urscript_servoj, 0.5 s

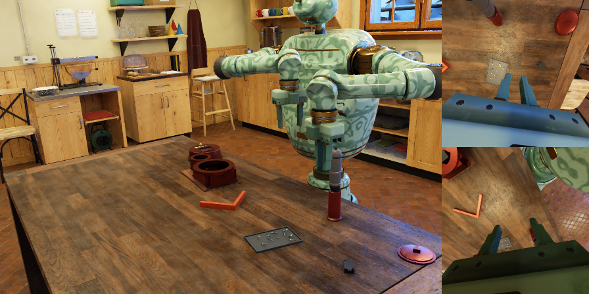R joints 95 -4 -86 106 129 -115 78, 298 91 279, -1 0 -100, -94 34 1, 60. L joints 84 70 -78 105 122 -111 61, 447 384 242, 0 0 -100, 17 99 0, 20. Torso joints 349. Base. Camera 1225 1105 615, -51 -81 -29, -84 55 -6
servoj([1.6665, -0.0742, -1.5003, 1.8423, 2.2472, -2.0109, 1.3619]) # right
rq_move(115) # right
servoj([1.4707, 1.2139, -1.3688, 1.8296, 2.1310, -1.9416, 1.0709]) # left
rq_move(209) # left
set_torso([0.349])
set_base([0.000, 0.000, 0.0000])

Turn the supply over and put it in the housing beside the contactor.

servoj([1.6661, -0.0705, -1.4996, 1.8466, 2.2467, -2.0104, 1.3621]) # right
servoj([1.4742, 1.2096, -1.3716, 1.8312, 2.1319, -1.9488, 1.0818]) # left
set_base([0.002, 0.104, -0.0028])
